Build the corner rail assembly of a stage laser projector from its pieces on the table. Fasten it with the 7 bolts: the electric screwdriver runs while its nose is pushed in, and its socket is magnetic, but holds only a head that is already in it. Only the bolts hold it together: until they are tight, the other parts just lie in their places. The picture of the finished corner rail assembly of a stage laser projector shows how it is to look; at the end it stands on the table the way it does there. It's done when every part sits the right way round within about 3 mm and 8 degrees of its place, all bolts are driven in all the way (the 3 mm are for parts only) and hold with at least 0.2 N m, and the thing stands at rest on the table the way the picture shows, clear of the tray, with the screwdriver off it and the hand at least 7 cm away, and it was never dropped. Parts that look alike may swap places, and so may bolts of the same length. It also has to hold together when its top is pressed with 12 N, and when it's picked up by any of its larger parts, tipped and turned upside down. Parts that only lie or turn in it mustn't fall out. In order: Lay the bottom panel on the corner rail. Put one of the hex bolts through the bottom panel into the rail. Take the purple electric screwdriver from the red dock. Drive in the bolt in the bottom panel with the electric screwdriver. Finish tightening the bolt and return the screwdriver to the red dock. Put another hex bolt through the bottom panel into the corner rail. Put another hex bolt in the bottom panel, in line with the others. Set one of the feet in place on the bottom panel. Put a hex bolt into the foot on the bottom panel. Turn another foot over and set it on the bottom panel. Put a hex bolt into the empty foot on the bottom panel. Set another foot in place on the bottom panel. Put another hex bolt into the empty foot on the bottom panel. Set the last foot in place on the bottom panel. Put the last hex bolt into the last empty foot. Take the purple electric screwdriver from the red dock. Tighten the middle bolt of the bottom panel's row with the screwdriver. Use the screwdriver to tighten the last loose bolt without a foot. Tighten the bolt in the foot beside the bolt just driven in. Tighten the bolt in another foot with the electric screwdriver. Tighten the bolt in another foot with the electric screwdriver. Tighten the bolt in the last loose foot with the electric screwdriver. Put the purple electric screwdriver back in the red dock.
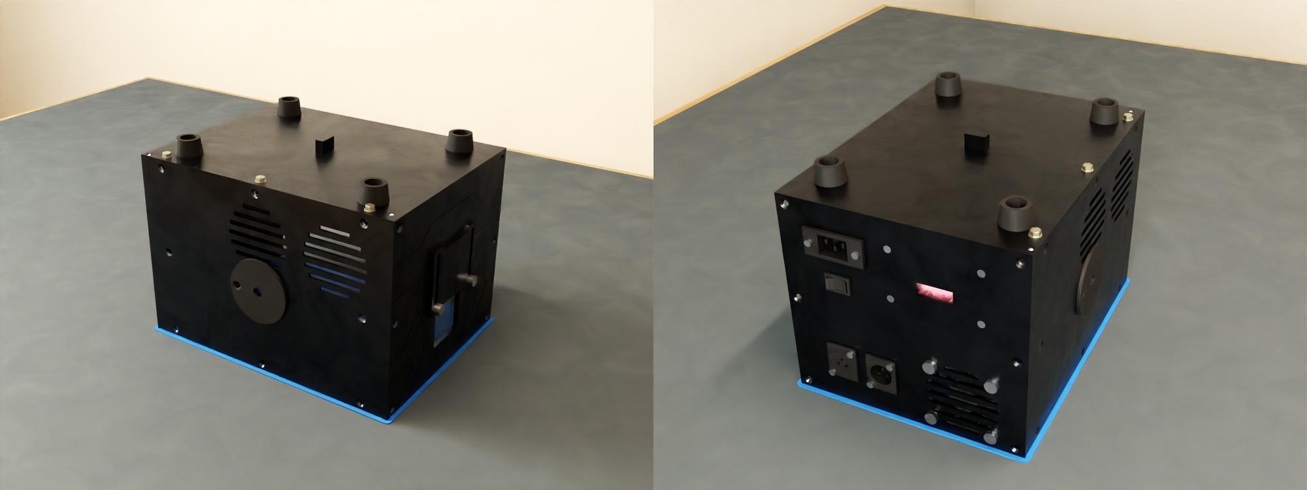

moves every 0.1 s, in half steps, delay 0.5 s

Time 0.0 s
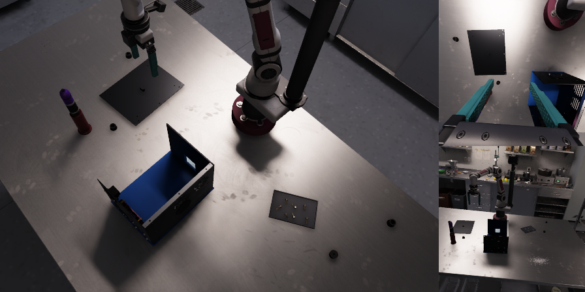C561 R457696421498600503568503427080

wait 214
R500500500500502500462
R495502505499510498500
R489506512499520496500
R484524523499532494500
R482544533497544493500
R477564538497554493500
R472574541499560494500
R469580544501562494500
R469582546501560494500
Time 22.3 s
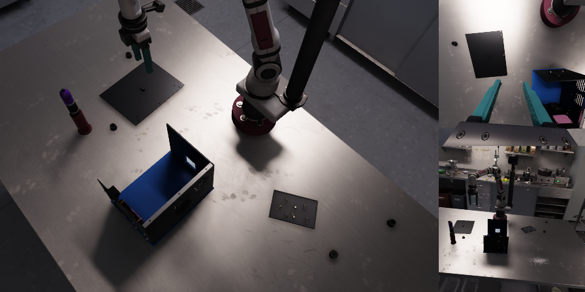C561 R455698424502600502558501418042

R472582547501558494500
R479580546502558492500
R481578547500556490500
R481578545497554487500
R482580541495552485500
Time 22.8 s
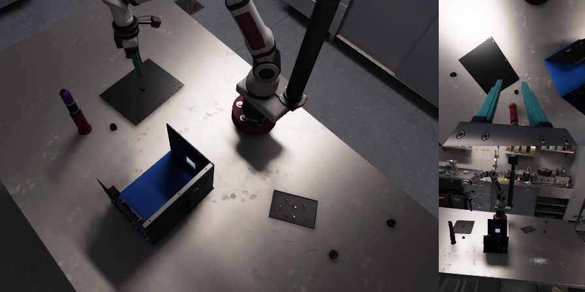C561 R448715433508600498514497401042

R483580537496548483500
R483578535496540483500
R488574532494534482500
R494556523495524486500
R497538512497514493500
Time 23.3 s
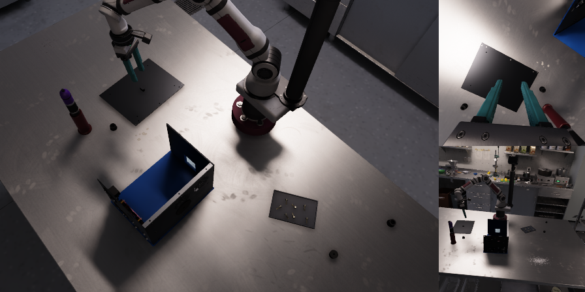C561 R442738445518598490460498408042

R497518503499506498500
R500506500500502500500
R500500500
hold
hold
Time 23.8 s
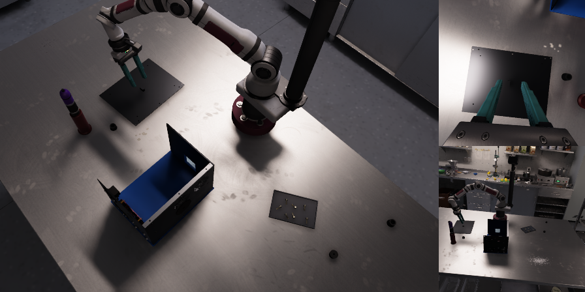C561 R439754452528594480437502422042

hold
hold
hold
hold
hold
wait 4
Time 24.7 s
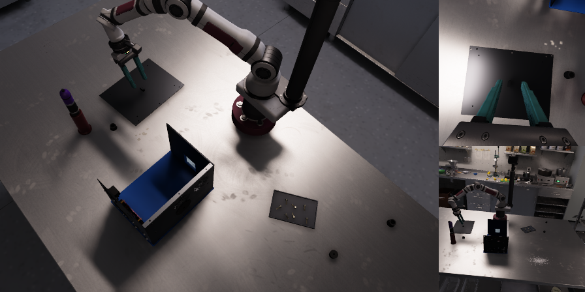C561 R439755452528594480436502423042

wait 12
R501512502
R503526503
R503538505
R501542504500502500500
R501538504
R501528502
R500518500
hold
hold
hold
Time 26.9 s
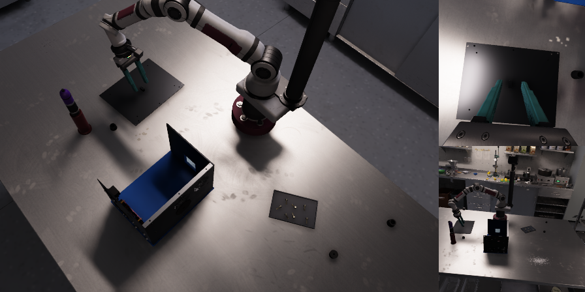C561 R439763453528594479436502423042

hold
hold
hold
hold
R500500500500500500460
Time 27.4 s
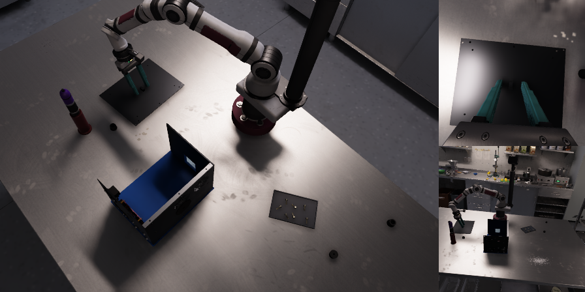C561 R439766453528594479436502423042

R500500500500500500460
R500500500500500500460
hold
hold
hold
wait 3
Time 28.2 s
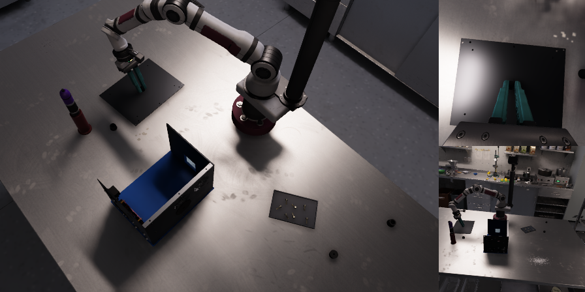C561 R440766453528594479436502423008

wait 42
R500496500
R500480500
R501460496
R503434486
R506420477
R506414466
R508414459
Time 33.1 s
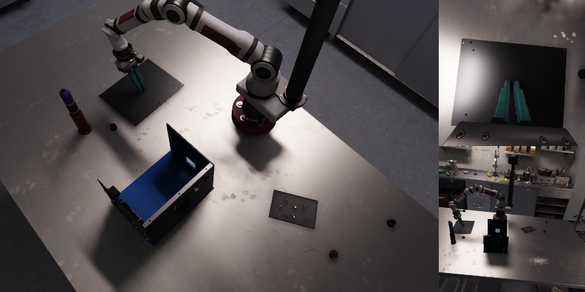C561 R439765453527594479436502423008

R511418451
R513426445
R513436437
R514444431
R515448428
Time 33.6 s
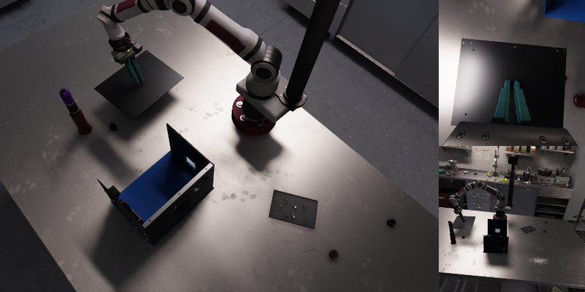C561 R441745446527594480436502423008

R517450426
R518452424499502498500
R518452422
R520458416
R521462412498502500500
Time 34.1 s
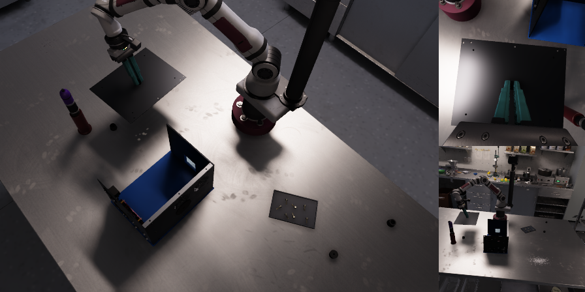C561 R445729430527594480436502423008

R519466412
R518468414498502500500
R514472415
R512476414498502500500
R514482413
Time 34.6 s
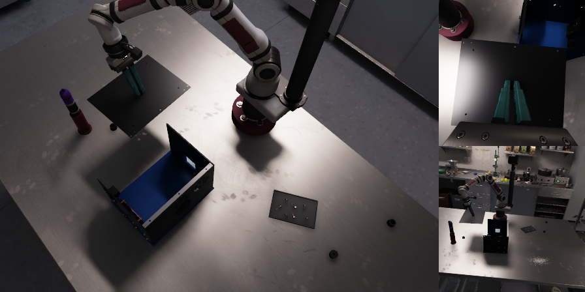C561 R450718410527594480435503424008

R519488412500502500500
R519494410500502500500
R520500408
R522506409
R524512409
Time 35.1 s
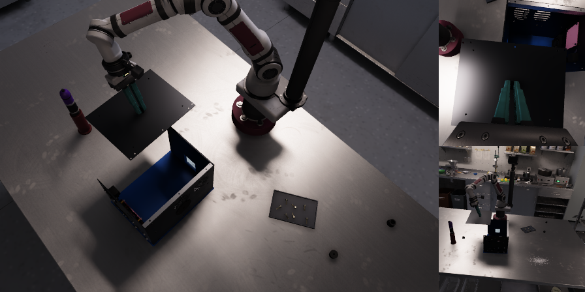C561 R453712390527594479433503425008

R523520411
R520524423
R514526448
R506524473
R501514488
